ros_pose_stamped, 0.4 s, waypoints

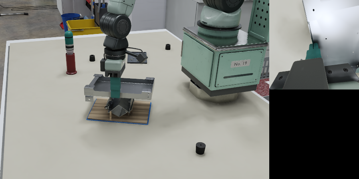R 435 98 102, 3 8 -100, -43 -90 -9, 1. Camera 674 1010 591, -28 -85 -45, -95 31 2
pose: {position: {x: 0.4346, y: 0.0983, z: 0.1023}, orientation: {x: -0.975, y: 0.219, z: -0.004, w: 0.043}}
gripper: {position: 0.0010}

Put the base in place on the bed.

pose: {position: {x: 0.4379, y: 0.1063, z: 0.0876}, orientation: {x: -0.975, y: 0.220, z: 0.003, w: 0.000}}
gripper: {position: 0.0000}
